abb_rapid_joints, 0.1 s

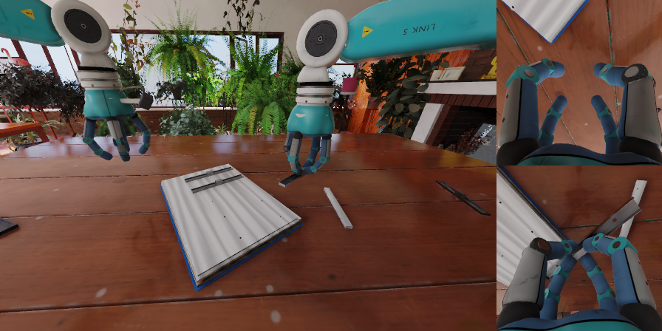R joints 83 34 -75 86 -94 85 22, 489 -91 95, 0 0 -100, -69 -72 0, 8, tips 0 -11 121, 15 0 121, 0 10 120, -13 0 121. L joints 78 64 -74 95 -88 83 -96, 500 300 119, 0 0 -100, -80 -60 0, 48, tips 0 30 123, 31 0 123, 0 -31 123, -31 0 123. Torso joints 383. Base. Head 3 25. Camera 170 6 247, 90 5 -42, 6 -100 0
T_ROB_R: MoveAbsJ [83.2,34.1,-74.9,86.2,-93.6,85.5,22.4], vmax, fine, tool0;
T_ROB_R: g_MoveTo 8.2;
T_ROB_R: Set_thumb [0.0,-11.4,120.9];
T_ROB_R: Set_index [14.8,0.0,121.0];
T_ROB_R: Set_middle [0.0,10.3,120.4];
T_ROB_R: Set_ring [-13.4,0.0,121.1];
T_ROB_L: MoveAbsJ [77.8,63.9,-74.0,94.8,-88.0,83.1,-96.4], vmax, fine, tool0;
T_ROB_L: g_MoveTo 47.5;
T_ROB_L: Set_thumb [0.0,30.2,122.8];
T_ROB_L: Set_index [30.6,0.0,123.1];
T_ROB_L: Set_middle [0.0,-30.7,122.6];
T_ROB_L: Set_ring [-30.5,0.0,123.1];
Set_torso [383.4];
Set_base [0.0,0.0,0.0];
Set_head [3.4,25.0];

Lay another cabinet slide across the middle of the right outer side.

T_ROB_R: MoveAbsJ [85.7,25.6,-75.2,80.1,-94.0,85.8,28.5], vmax, fine, tool0;
T_ROB_R: g_MoveTo 6.9;
T_ROB_R: Set_thumb [0.0,-11.3,120.9];
T_ROB_R: Set_index [11.0,0.0,119.5];
T_ROB_R: Set_middle [0.0,9.0,119.9];
T_ROB_R: Set_ring [-9.7,0.0,119.5];
T_ROB_L: MoveAbsJ [77.8,64.0,-74.0,94.8,-87.9,83.1,-96.4], vmax, fine, tool0;
T_ROB_L: g_MoveTo 47.6;
T_ROB_L: Set_thumb [0.0,30.3,122.8];
T_ROB_L: Set_index [31.0,0.0,122.7];
T_ROB_L: Set_middle [0.0,-30.8,122.6];
T_ROB_L: Set_ring [-31.1,0.0,122.5];
Set_head [3.3,25.0];
